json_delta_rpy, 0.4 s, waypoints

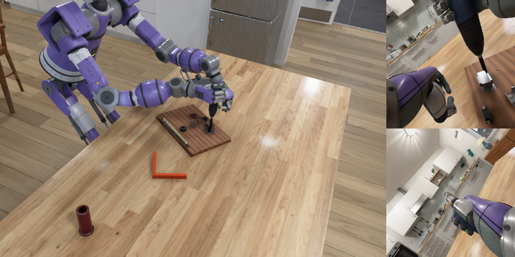R 747 -36 1001, 76 65 8, 65 -76 4, 0, tips 66 95 80, 21 38 78, 5 36 76, -11 34 74. L 707 46 833, 0 0 -100, -96 26 0, 1, tips 17 -35 106, 19 -59 108, 7 -44 74, -10 -40 66. Base. Camera 1054 -1205 1717, -28 74 -62, 91 41 8

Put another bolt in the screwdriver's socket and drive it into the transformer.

{"right": {"position": {"x": 0.0, "y": -2.2, "z": 0.0}, "rotation": {"roll": -0.3, "pitch": 0.2, "yaw": 0.0}, "thumb": {"thumb_x": -1.5, "thumb_y": 0.2, "thumb_z": 0.1}, "index": {"index_x": 0.4, "index_y": 1.2, "index_z": -6.8}, "middle": {"middle_x": 0.7, "middle_y": 2.0, "middle_z": -7.0}, "ring": {"ring_x": -0.1, "ring_y": 1.2, "ring_z": -4.7}}, "left": {"position": {"x": -0.2, "y": 0.0, "z": 0.2}, "grip": 0.02, "thumb": {"thumb_x": 0.0, "thumb_y": -0.1, "thumb_z": 0.0}, "index": {"index_x": 0.5, "index_y": 0.2, "index_z": -0.1}, "middle": {"middle_x": 0.0, "middle_y": 0.0, "middle_z": 0.1}, "ring": {"ring_x": -0.5, "ring_y": 0.2, "ring_z": 0.4}}, "base": {"forward": -0.1, "left": -0.1, "turn_left": 0.0}}
